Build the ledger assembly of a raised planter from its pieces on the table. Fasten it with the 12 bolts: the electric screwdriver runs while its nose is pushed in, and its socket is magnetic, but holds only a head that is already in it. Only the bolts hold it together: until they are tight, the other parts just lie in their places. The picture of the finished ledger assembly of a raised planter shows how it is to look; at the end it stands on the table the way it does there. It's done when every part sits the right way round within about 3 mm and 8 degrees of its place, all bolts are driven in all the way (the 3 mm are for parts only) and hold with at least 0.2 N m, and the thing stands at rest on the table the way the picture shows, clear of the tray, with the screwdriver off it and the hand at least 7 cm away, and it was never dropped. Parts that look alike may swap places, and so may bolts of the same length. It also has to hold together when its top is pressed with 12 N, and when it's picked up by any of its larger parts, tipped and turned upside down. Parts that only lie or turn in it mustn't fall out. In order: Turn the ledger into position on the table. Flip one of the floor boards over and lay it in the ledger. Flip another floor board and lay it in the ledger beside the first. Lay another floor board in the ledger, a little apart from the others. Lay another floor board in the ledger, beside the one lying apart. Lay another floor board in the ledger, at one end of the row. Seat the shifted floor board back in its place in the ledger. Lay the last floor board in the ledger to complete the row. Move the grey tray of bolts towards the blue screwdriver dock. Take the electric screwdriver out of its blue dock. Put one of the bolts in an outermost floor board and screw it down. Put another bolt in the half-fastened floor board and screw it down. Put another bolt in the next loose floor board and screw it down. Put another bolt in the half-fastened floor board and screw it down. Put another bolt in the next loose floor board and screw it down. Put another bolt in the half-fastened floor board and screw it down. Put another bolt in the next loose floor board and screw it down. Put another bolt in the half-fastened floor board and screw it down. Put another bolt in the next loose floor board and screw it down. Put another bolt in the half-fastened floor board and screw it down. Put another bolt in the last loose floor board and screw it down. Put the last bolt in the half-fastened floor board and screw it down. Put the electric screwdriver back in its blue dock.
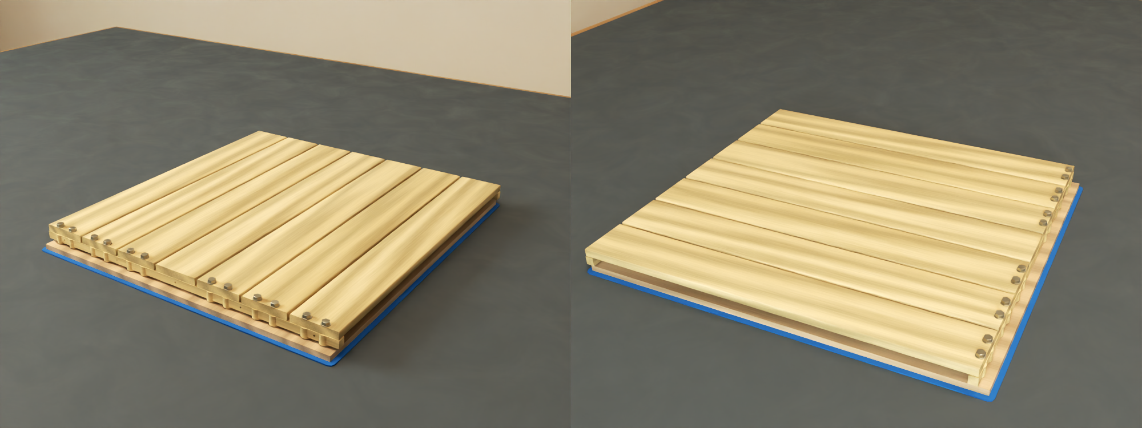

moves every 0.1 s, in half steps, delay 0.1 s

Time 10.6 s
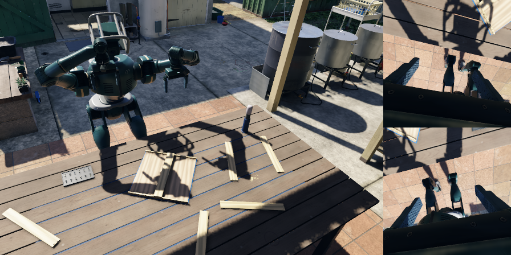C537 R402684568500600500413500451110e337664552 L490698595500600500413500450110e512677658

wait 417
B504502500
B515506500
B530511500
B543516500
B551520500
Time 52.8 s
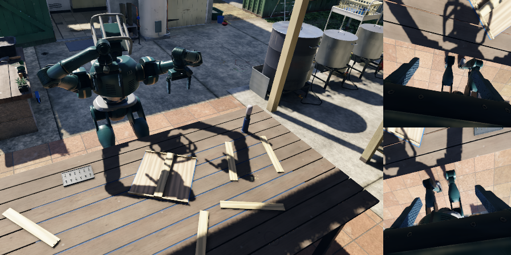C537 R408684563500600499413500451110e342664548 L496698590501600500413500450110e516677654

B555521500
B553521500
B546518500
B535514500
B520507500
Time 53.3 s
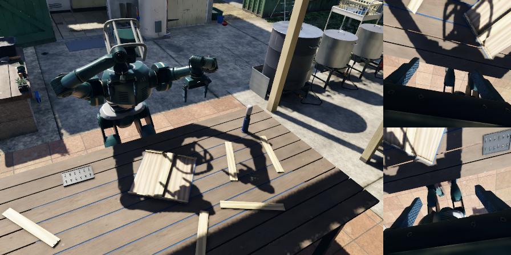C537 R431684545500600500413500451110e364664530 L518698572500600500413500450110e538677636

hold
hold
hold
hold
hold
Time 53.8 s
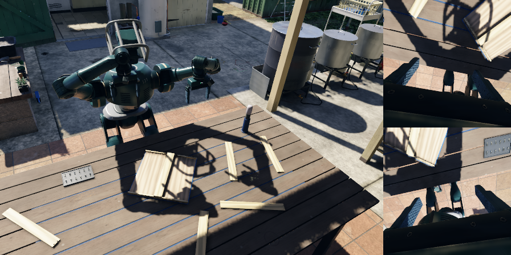C537 R432684543500600500413500451110e368664526 L520698570500600500413500450110e542677633

hold
hold
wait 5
R505504504503502500500
R511508509507506498500
R517514514513512498500
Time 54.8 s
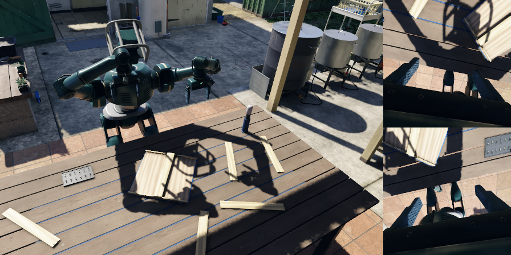C537 R434685544500600502412501452110e368664526 L521698570500600500413500450110e542677633

R520518520518516497500
R526520528524520497500e504508495
R532522533531526498500
R538524538535532499500e507510492
R543524542541536501500
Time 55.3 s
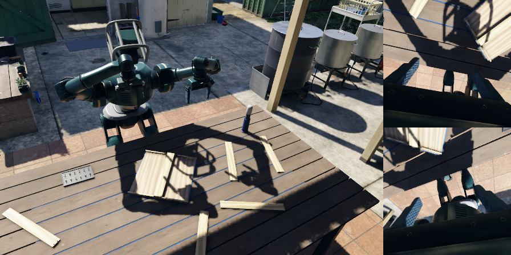C537 R440690550504598521405511470110e369666525 L521698570500600500413500450110e542677633

R549522548547544504500e509516489
R555518550553550509500
R559512551558556513500e509520489
R564508548564560518500
R571502540570566526500e510526488
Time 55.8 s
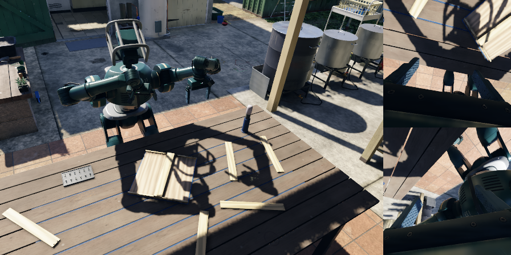C537 R455695564517577562403503523110e373672521 L521698570500600500413500450110e543677633

R577500530575572536500
R586498517580576545500e512530486
R592500501586578551500
R599504480591580557500e513534488
R605514461595580564500
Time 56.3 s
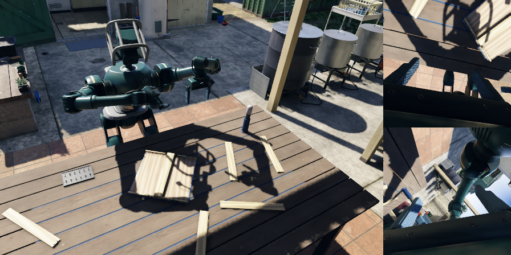C537 R477695567546534582447437556110e377680518 L521698570500600500413500450110e543677633

R613522447598580567500
R615526438598578564500e528528492
R615528435593574557500
R611526440586570551500
R605532446580566545500
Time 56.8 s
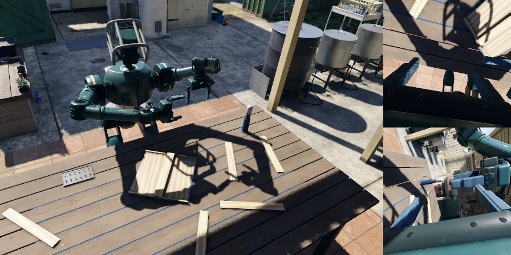C537 R506702552584509554516402492110e386687517 L521698570500600500413500450110e543677633

R596538454575564544500
R582552457573562545500
R567570466571562546500
R551586472570562548500
R533596484567562551500e555518519
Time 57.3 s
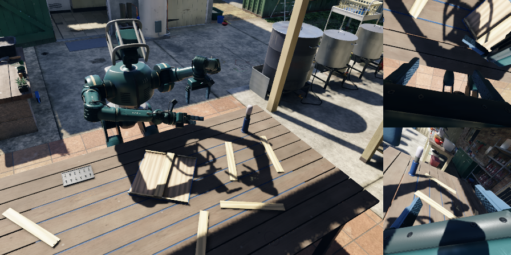C537 R526717542596525512525442423110e401690520 L521698570500600500413500450110e543677633

R514602491565562551500
R494604492563564552500e547512522
R475594483560568550500
R455584469559576548500e530494518
R440568456558582546500e518490513
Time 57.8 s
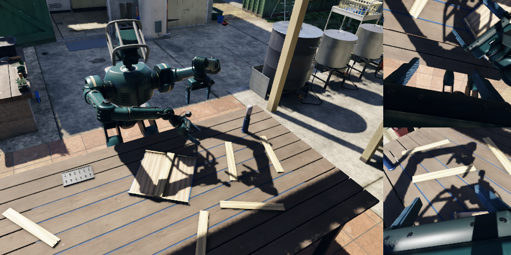C537 R525739539577563487489494401110e411693524 L521698570500600500413500450110e542677633

R430550447557588541500
R423534449552590537500e503486505
R425516458545584531500
R425506467540580530500e497478503
R432502478536572526500
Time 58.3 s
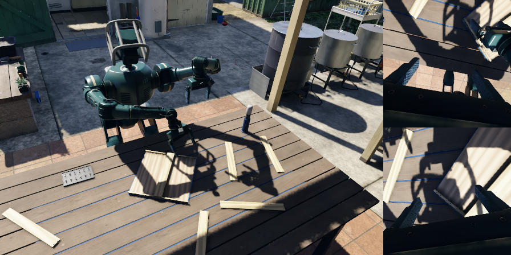C537 R507750527537591480421519442110e413691526 L521698570500600500413500450110e543677633

R438494486530564523500e497484503
R444490494526556522500
R450488499523550520500
R459488501518542519500e499490502
R466488502515534516500
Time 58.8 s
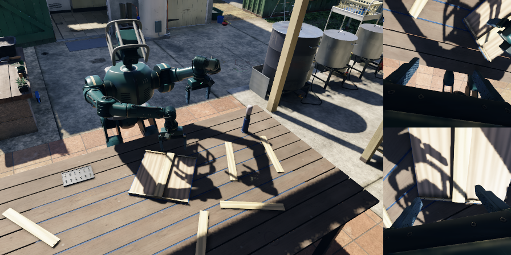C537 R491748524508599493400508499110e411687526 L520698570500600500413500450110e542677633

R476490503511526512500
R483494504509518508500
R490494502506510505500
R493498502503506503500
hold
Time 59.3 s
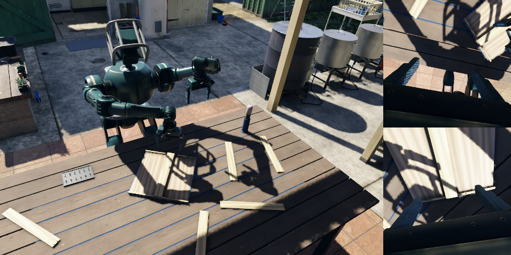C537 R487746525500600500401500514110e411686526 L521698570500600500413500450110e543677633

R500500500
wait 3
R500504500
R500508500500500500486
R500516500
R500522500500500500477
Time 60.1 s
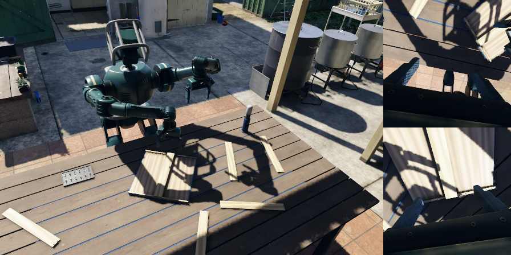C537 R487747525500600500401500514100e411687526 L521698570500600500413500450110e543677633

R500528500e504508501
R500532500499498502483
R500534500
R500534500
R500528500
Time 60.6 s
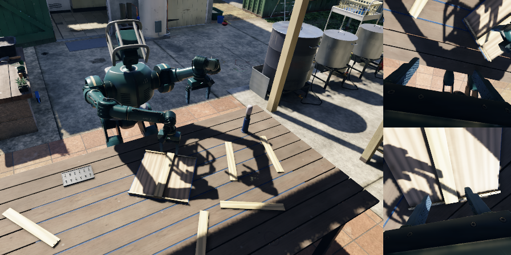C537 R486756525500600499401500514070e412691526 L521698570500600500413500450110e542677633

R502520501
hold
R500504500
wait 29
R498502496
R496504489
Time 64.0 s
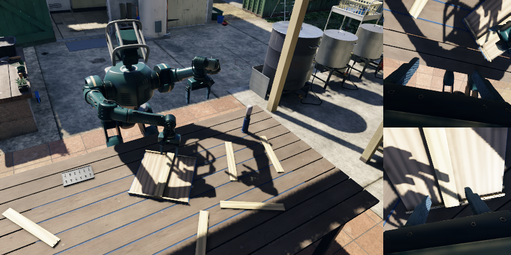C537 R487758525500600499401500514070e412692525 L521698570500600500413500450110e542677633

R495508475
R494514461
R491518450
R489520443
R490520441e498516496
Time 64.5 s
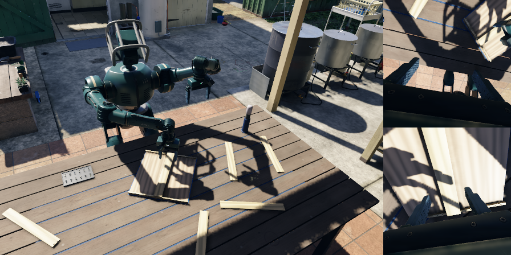C537 R485762516500600499401500514070e411696524 L521698570500600500413500450110e542677633

R492522442501502498500
R492524451
R493526462500500500500
R497524476
R501526490
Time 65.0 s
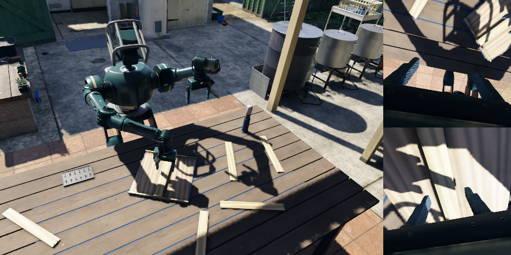C537 R483767504500600500401500514070e411700523 L521698570500600500413500450110e542677633

R500522497
R500518500
R500508500
R500504500
hold
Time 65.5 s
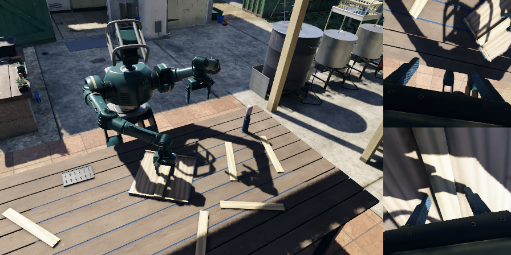C537 R483772502500600500401500514070e411703523 L521698570500600500413500450110e542677633

hold
hold
R500500500500500500488
hold
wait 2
R500500500500500500488
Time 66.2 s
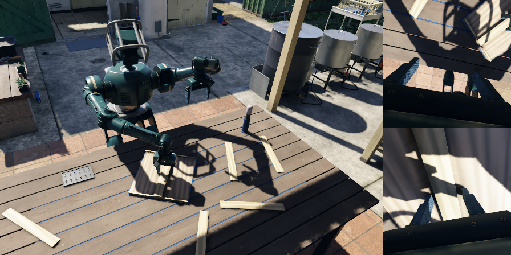C537 R483772502500600500401500514058e411703523 L521698570500600500413500450110e542677633

hold
hold
hold
R500500500500500500489
hold
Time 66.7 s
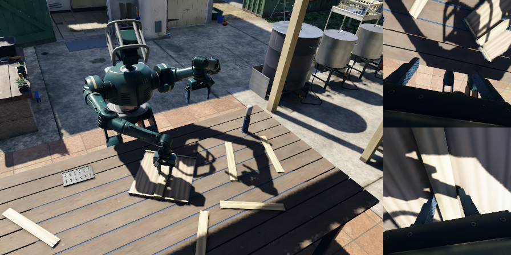C537 R483772502500600500401500514046e411703523 L521698570500600500413500450110e542677633

hold
hold
R499500502500500500490
R499500502500500500490
R499500502500500500490
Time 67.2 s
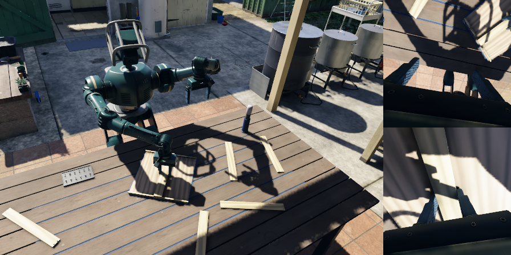C537 R483772502500600500401500514040e411703523 L521698570500600500413500450110e542677633

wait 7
R499498502
R499494502
R499488502
R499480502
R497474503
R499468502500496500500
R499470504500490500500e497478500
R498476506500484500500
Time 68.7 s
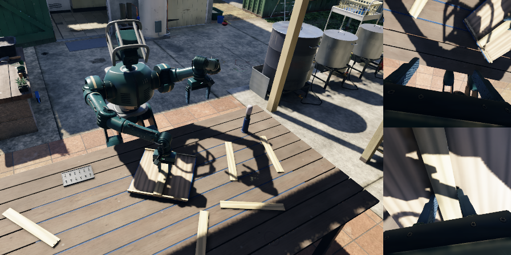C537 R482768503500600500401500513040e411701523 L521698570500600500413500450110e542677633

R495484509500478500500
R494492510500470500500
R494496513500464500500
R493496515500462500500
R493498515500462500500
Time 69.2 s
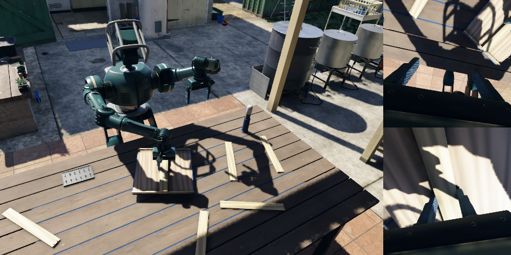C537 R481765505500600500401500490040e408698522 L521698570500600500413500450110e542677633

R492498512500462500500e491494495
R492500512502466501500
R494500510500472500500
R494502510500476500500
R498498506500484500500
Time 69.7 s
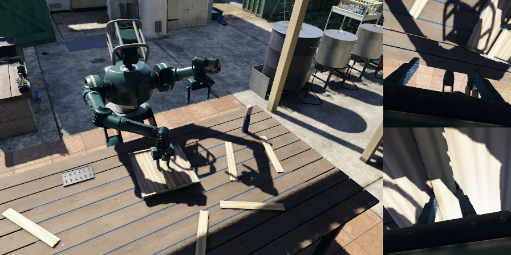C537 R480765509500600500409500458040e406698521 L521698570500600500413500450110e543677633

R499498504500490500500
hold
hold
hold
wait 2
R500502500
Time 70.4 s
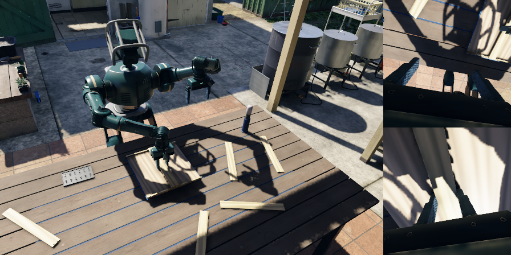C537 R479766510500600499413500451040e405698521 L521698570500600500413500450110e543677633

R500510500
R500516500500498500500
R500518500
R500516500
R498512499
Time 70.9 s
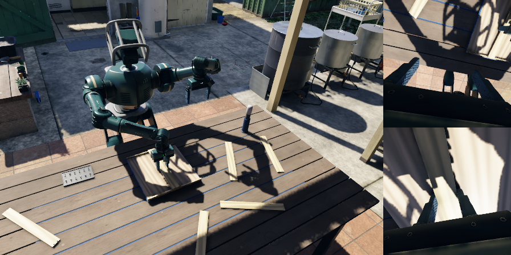C537 R479769510500600499413500450040e405700521 L521698570500600500413500450110e543677633

hold
R500500500
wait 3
R500500500
R500502500
R500506500
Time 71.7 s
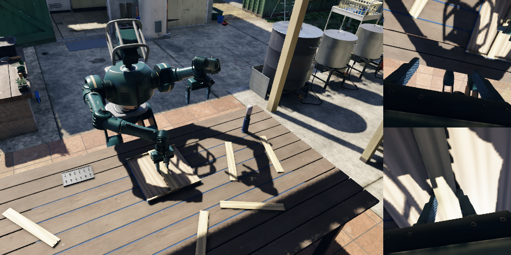C537 R479771509500600499413500450040e406702521 L521698570500600500413500450110e543677633

R500506500
R500506500
R500496500
hold
hold
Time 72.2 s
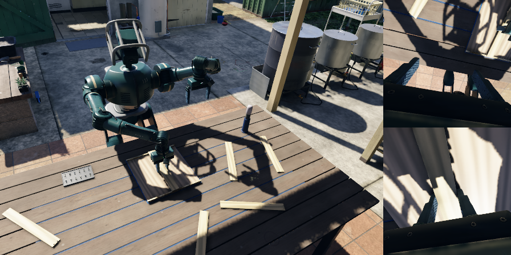C537 R479772509500600500413500450040e406702520 L521698570500600500413500450110e543677633

hold
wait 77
R499500502500500500514
hold
R500500500500500500507
hold
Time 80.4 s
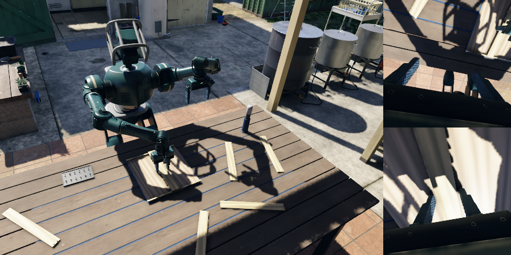C537 R479772510500600499413500450054e406702520 L521698570500600500413500450110e543677633

R500500500500500500506
R499498502
R500490500
R500478500
R500466500
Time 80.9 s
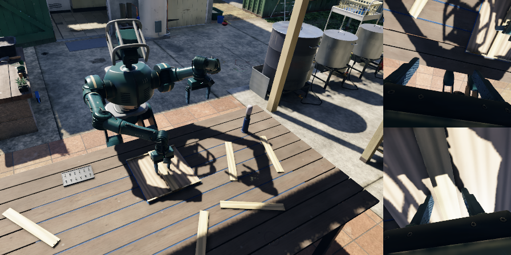C537 R479771510500600499413500450058e406702520 L521698570500600500413500450110e543677633

R500452500
R500446500
R500444500
R500454500
R500466500
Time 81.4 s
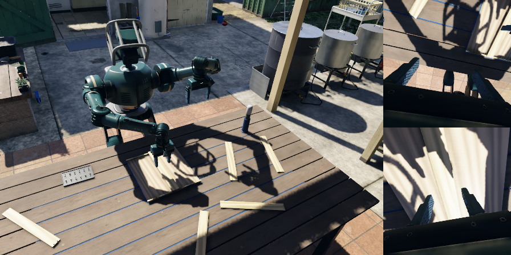C537 R479758510500600499413500450058e405695521 L521698570500600500413500450110e543677633

R500482500
R500492500
hold
hold
hold
